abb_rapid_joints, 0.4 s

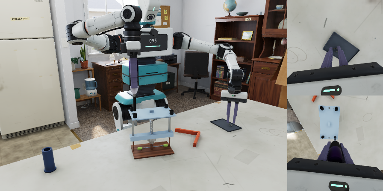R joints 107 46 -92 81 -80 103 -33, 518 -298 333, 0 0 -100, 93 -36 0, 37. L joints 74 47 -95 83 -99 72 -13, 502 297 42, -1 0 -100, -77 -64 1, 20. Torso joints 394. Base. Camera 1287 -646 542, -85 43 -29, 46 89 -2
T_ROB_R: MoveAbsJ [107.1,46.2,-91.8,80.9,-79.9,102.5,-33.0], vmax, fine, tool0;
T_ROB_R: g_MoveTo 36.9;
T_ROB_L: MoveAbsJ [74.2,47.2,-95.0,82.9,-98.7,72.5,-12.9], vmax, fine, tool0;
T_ROB_L: g_MoveTo 19.8;
Set_torso [393.5];
Set_base [0.0,0.0,0.0];

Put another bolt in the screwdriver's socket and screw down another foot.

T_ROB_R: MoveAbsJ [106.6,46.6,-91.8,81.6,-80.2,101.9,-32.7], vmax, fine, tool0;
T_ROB_R: g_MoveTo 27.0;
T_ROB_L: MoveAbsJ [74.1,47.3,-95.0,82.9,-98.7,72.4,-12.9], vmax, fine, tool0;
Set_base [-0.1,0.0,0.0];
